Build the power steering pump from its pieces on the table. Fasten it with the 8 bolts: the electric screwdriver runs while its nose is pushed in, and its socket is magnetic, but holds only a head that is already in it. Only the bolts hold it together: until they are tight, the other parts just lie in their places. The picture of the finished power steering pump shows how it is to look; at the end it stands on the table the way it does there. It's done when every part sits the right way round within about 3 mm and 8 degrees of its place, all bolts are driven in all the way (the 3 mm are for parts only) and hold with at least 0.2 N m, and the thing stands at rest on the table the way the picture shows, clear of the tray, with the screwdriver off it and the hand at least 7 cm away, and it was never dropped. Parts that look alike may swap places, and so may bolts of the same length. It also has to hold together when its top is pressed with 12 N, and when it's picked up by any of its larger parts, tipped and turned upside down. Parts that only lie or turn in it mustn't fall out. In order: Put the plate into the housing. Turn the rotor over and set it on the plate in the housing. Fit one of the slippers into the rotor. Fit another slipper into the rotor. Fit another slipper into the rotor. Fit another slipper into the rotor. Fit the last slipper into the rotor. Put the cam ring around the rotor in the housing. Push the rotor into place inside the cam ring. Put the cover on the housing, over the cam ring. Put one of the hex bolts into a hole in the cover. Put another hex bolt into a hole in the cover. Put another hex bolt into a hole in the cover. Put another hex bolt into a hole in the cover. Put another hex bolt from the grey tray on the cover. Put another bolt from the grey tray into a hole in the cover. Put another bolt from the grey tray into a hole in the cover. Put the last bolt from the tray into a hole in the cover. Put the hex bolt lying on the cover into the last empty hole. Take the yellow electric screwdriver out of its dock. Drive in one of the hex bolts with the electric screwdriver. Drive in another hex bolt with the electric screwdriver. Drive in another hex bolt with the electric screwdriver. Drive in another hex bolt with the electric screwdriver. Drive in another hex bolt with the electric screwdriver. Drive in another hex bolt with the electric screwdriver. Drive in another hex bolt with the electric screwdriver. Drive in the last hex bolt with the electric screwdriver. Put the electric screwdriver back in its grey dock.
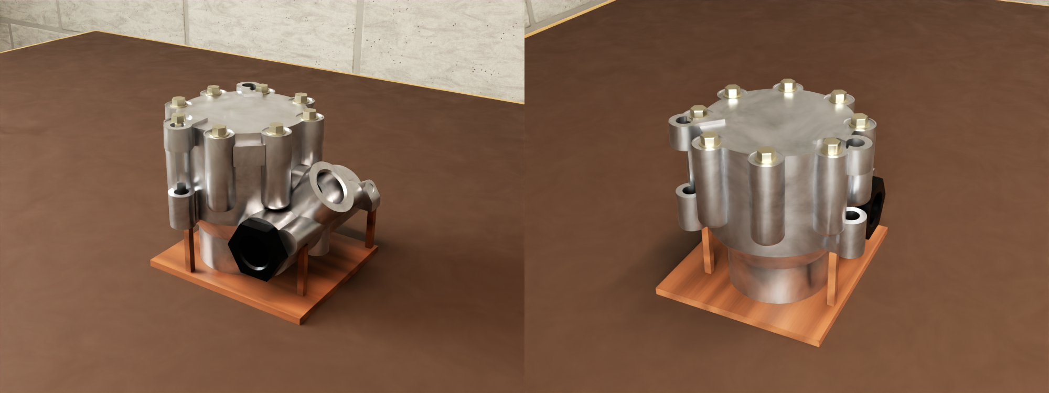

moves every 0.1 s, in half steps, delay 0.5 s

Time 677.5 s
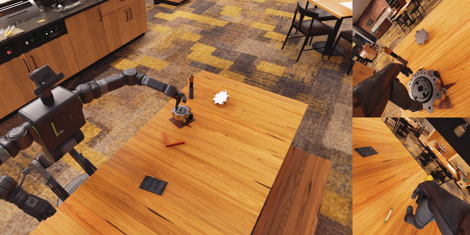C542 R355767394500600500598500478011t517529606i517565608m506544574r490540566l479539560e258742412 L502802619496600505444502417082t515502625i524405625m507405626r490460566l479461559e417748631

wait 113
Lt500498500i499502501m499501500
Lt501486498i496511503m499512498
Lt504463483i494526503m498534486
Lt505459465i494540499m499546463
Lt504472463m501533457l499500500
Lt502490475i500523495m501515467
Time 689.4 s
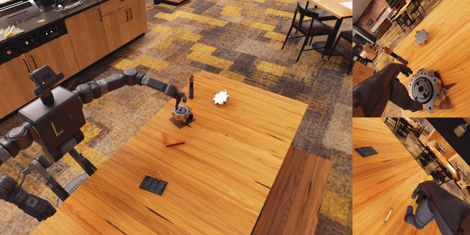C542 R355767394500600500598500478011t517529606i517565608m506544574r490540566l479539560e258742412 L502802620496600505444502417082t515501625i524405626m507405626r490460566l479461559e417748631

Lt501499488i501510497
Lt500500494i500504499m500502494
Lt500500497i500501500
Li500499500
